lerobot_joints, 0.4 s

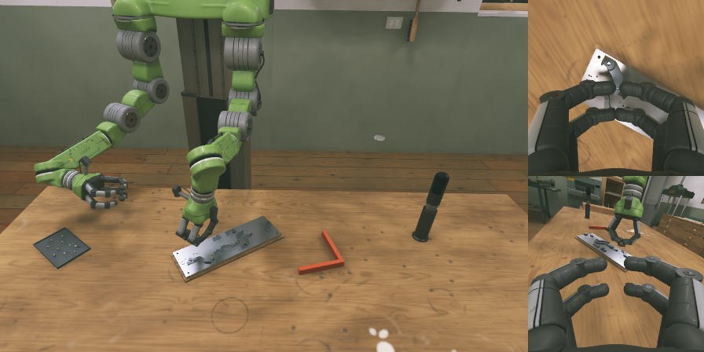R joints 13 -7 65 26 125 -123 21, 521 -47 131, 5 99 -12, 97 -2 24, 18, tips 18 -17 131, 18 17 131, -18 17 131, -18 -17 131. L joints 7 1 70 34 60 -132 30, 563 207 71, 3 -19 -98, -97 24 -7, 3, tips 18 11 131, 18 -8 131, -18 -6 129, -18 6 129. Torso joints 635. Base. Camera 1163 556 717, -81 -21 -55, -26 96 1
{"right_j1.pos": 12.9, "right_j2.pos": -7.3, "right_j3.pos": 64.8, "right_j4.pos": 25.8, "right_j5.pos": 124.6, "right_j6.pos": -123.4, "right_j7.pos": 20.9, "right_grip.pos": 14, "right_thumb_x.pos": 18.3, "right_thumb_y.pos": -17.1, "right_thumb_z.pos": 130.8, "right_index_x.pos": 18.4, "right_index_y.pos": 16.9, "right_index_z.pos": 131.0, "right_middle_x.pos": -18.4, "right_middle_y.pos": 17.0, "right_middle_z.pos": 130.8, "right_ring_x.pos": -18.4, "right_ring_y.pos": -16.9, "right_ring_z.pos": 130.7, "left_j1.pos": 7.2, "left_j2.pos": 0.8, "left_j3.pos": 70.2, "left_j4.pos": 34.4, "left_j5.pos": 60.2, "left_j6.pos": -132.1, "left_j7.pos": 29.6, "left_grip.pos": 3, "left_thumb_x.pos": 18.4, "left_thumb_y.pos": 11.0, "left_thumb_z.pos": 131.0, "left_index_x.pos": 18.4, "left_index_y.pos": -8.3, "left_index_z.pos": 130.6, "left_middle_x.pos": -18.4, "left_middle_y.pos": -6.1, "left_middle_z.pos": 129.3, "left_ring_x.pos": -18.4, "left_ring_y.pos": 6.0, "left_ring_z.pos": 129.3, "t1.pos": 634.8, "forward.pos": 0.0, "left.pos": 0.0, "turn_left.pos": 0.0}

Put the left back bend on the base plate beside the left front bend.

{"right_j1.pos": 12.9, "right_j2.pos": -7.4, "right_j3.pos": 64.8, "right_j4.pos": 25.9, "right_j5.pos": 124.6, "right_j6.pos": -123.4, "right_j7.pos": 20.9, "right_grip.pos": 14, "right_thumb_x.pos": 18.3, "right_thumb_y.pos": -17.2, "right_thumb_z.pos": 130.8, "right_index_x.pos": 18.4, "right_index_y.pos": 17.0, "right_index_z.pos": 130.9, "right_middle_x.pos": -18.4, "right_middle_y.pos": 17.2, "right_middle_z.pos": 130.9, "right_ring_x.pos": -18.4, "right_ring_y.pos": -17.2, "right_ring_z.pos": 130.8, "left_j1.pos": 4.4, "left_j2.pos": 2.3, "left_j3.pos": 64.8, "left_j4.pos": 38.0, "left_j5.pos": 45.5, "left_j6.pos": -129.2, "left_j7.pos": 27.0, "left_grip.pos": 0, "left_thumb_x.pos": 18.4, "left_thumb_y.pos": 6.6, "left_thumb_z.pos": 128.5, "left_index_x.pos": 18.4, "left_index_y.pos": -1.0, "left_index_z.pos": 126.0, "left_middle_x.pos": -18.4, "left_middle_y.pos": -2.0, "left_middle_z.pos": 127.1, "left_ring_x.pos": -18.4, "left_ring_y.pos": 1.9, "left_ring_z.pos": 127.1, "t1.pos": 634.8, "forward.pos": 0.1, "left.pos": 0.1, "turn_left.pos": 0.0}
